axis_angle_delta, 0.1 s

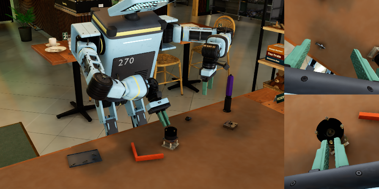R 442 -19 105, 69 3 -72, 3 -100 -2, 12. L 430 247 224, 0 0 -100, 50 -87 0, 80. Camera 1559 -826 870, -78 47 -40, 52 86 -1

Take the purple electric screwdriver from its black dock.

right rotation: -0.43 0.11 -0.90 0.1
